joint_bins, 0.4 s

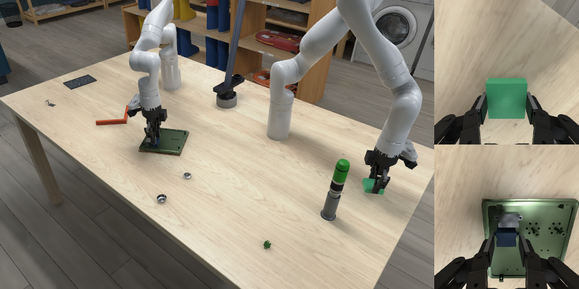R joints 52 45 18 90 -17 48 -86, 454 9 59, 0 -1 -100, -86 -52 1, 38. L joints -65 39 22 107 -23 38 -19, 140 761 50, 0 -1 -100, 86 50 0, 53. Camera 1103 898 831, -60 -52 -61, -66 75 0

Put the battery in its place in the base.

114 116 122 126 119 141 135 113 118 100 115 149 128 155 154 130
